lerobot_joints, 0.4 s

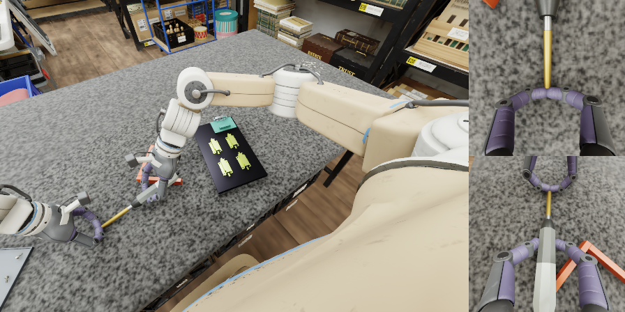R joints 72 21 -74 88 -65 -4 150, 419 -10 43, 3 59 -81, 100 -1 3, 20, tips 0 -18 146, 0 18 145. L joints 80 26 -87 86 -72 -3 148, 425 128 -1, 1 -30 -95, -100 0 -1, 0, tips 0 6 129, 0 -5 130. Torso joints 412. Base. Head -37 52. Camera 91 -45 514, 49 -37 -79, -60 -80 0
{"right_j1.pos": 72.3, "right_j2.pos": 20.5, "right_j3.pos": -73.5, "right_j4.pos": 88.2, "right_j5.pos": -65.0, "right_j6.pos": -4.3, "right_j7.pos": 149.5, "right_grip.pos": 16, "right_thumb_x.pos": 0.0, "right_thumb_y.pos": -18.1, "right_thumb_z.pos": 145.5, "right_index_x.pos": 0.0, "right_index_y.pos": 18.2, "right_index_z.pos": 145.5, "left_j1.pos": 80.5, "left_j2.pos": 25.6, "left_j3.pos": -86.7, "left_j4.pos": 86.3, "left_j5.pos": -72.0, "left_j6.pos": -2.6, "left_j7.pos": 148.4, "left_grip.pos": 0, "left_thumb_x.pos": 0.0, "left_thumb_y.pos": 6.5, "left_thumb_z.pos": 129.1, "left_index_x.pos": 0.0, "left_index_y.pos": -5.4, "left_index_z.pos": 130.3, "t1.pos": 412.4, "forward.pos": 0.0, "left.pos": 0.0, "turn_left.pos": 0.0, "pan.pos": -37.0, "tilt.pos": 52.0}

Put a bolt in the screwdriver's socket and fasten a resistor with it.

{"right_j1.pos": 72.9, "right_j2.pos": 21.8, "right_j3.pos": -72.8, "right_j4.pos": 89.6, "right_j5.pos": -66.1, "right_j6.pos": -3.7, "right_j7.pos": 150.2, "right_grip.pos": 4, "right_thumb_x.pos": 0.0, "right_thumb_y.pos": 14.5, "right_thumb_z.pos": 128.2, "right_index_x.pos": 0.0, "right_index_y.pos": -26.8, "right_index_z.pos": 115.4, "left_j1.pos": 82.1, "left_j2.pos": 27.0, "left_j3.pos": -85.9, "left_j4.pos": 87.9, "left_j5.pos": -73.8, "left_j6.pos": -1.6, "left_j7.pos": 148.4, "left_grip.pos": 0, "left_thumb_x.pos": 0.0, "left_thumb_y.pos": 10.0, "left_thumb_z.pos": 129.4, "left_index_x.pos": 0.0, "left_index_y.pos": -8.1, "left_index_z.pos": 130.2, "t1.pos": 412.4, "forward.pos": 0.0, "left.pos": 0.3, "turn_left.pos": 0.0, "pan.pos": -37.0, "tilt.pos": 52.0}
